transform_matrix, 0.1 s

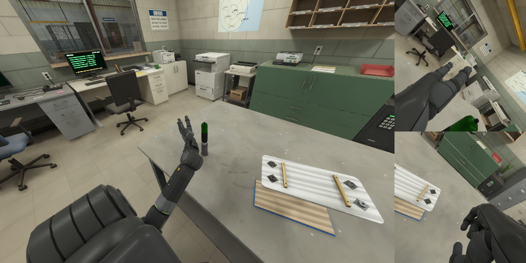R 386 -309 1153, 1 0 -100, 99 14 1, 13, tips 17 27 107, 17 67 108, 7 44 74, -10 40 66, -21 39 59. L 496 448 990, 99 14 0, 14 -99 0, 49, tips 69 -88 87, 34 -146 94, 6 -157 98, -23 -148 93, -49 -123 82. Base. Head 42 35. Camera 82 58 1381, 58 55 -60, 67 -75 -4
right matrix: -0.141 0.990 0.006 0.386 0.990 0.141 0.001 -0.309 0.000 0.006 -1.000 1.153; gripper: 0.013; thumb: 0.017 0.027 0.107; index: 0.017 0.067 0.108; middle: 0.007 0.044 0.074; ring: -0.010 0.040 0.066; little: -0.021 0.039 0.059
left matrix: -0.001 0.143 0.990 0.496 0.000 -0.990 0.143 0.448 1.000 0.000 0.001 0.990; gripper: 0.049; thumb: 0.069 -0.088 0.087; index: 0.034 -0.146 0.094; middle: 0.006 -0.157 0.098; ring: -0.023 -0.148 0.093; little: -0.049 -0.123 0.082
base: 0.000 0.000 0.000
head: 0.729 0.611

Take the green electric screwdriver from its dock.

right matrix: -0.141 0.990 0.005 0.386 0.990 0.141 0.001 -0.310 0.000 0.005 -1.000 1.153
left matrix: -0.001 0.143 0.990 0.528 0.000 -0.990 0.143 0.437 1.000 0.001 0.001 0.976; gripper: 0.048; thumb: 0.068 -0.087 0.087; ring: -0.023 -0.148 0.094
